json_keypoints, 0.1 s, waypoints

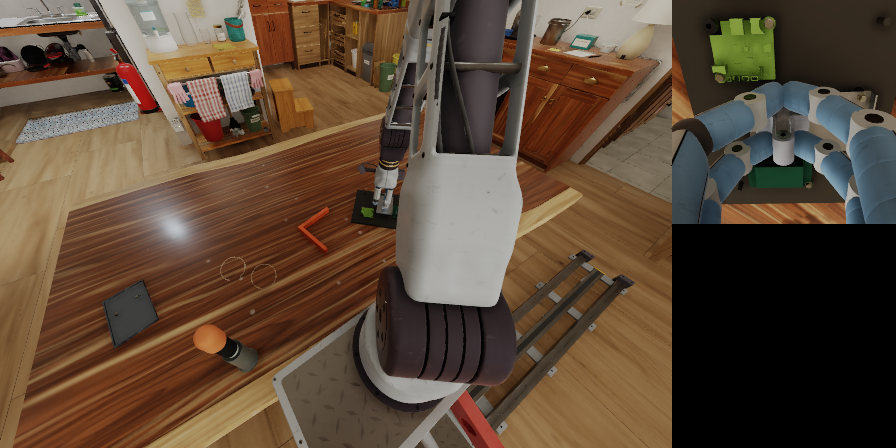R 663 -298 809, 0 0 -100, 70 -71 0, 0, tips 18 -5 146, 18 5 146, -18 11 147, -18 -13 146. Base. Head -34 50. Camera 284 147 1356, 53 -36 -77, -56 -83 0
{"arm": {"points": [662.9, -298.4, 928.9, 655.9, -290.9, 808.9, 669.9, -305.1, 808.8], "thumb": [18.4, -5.3, 146.0], "index": [18.4, 5.4, 146.4], "middle": [-18.4, 10.6, 146.8], "ring": [-18.4, -13.1, 146.5]}, "base": [0.0, 0.0, 0.000], "head": [-0.595, 0.873]}

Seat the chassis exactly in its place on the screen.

{"arm": {"points": [663.4, -298.2, 929.7, 656.3, -290.7, 809.7, 670.4, -304.9, 809.7], "thumb": [18.4, 4.7, 141.1], "index": [18.4, -10.1, 138.6], "middle": [-18.4, -7.7, 138.4], "ring": [-18.4, 4.3, 139.3]}, "base": [-0.1, -0.5, 0.000], "head": [-0.583, 0.873]}
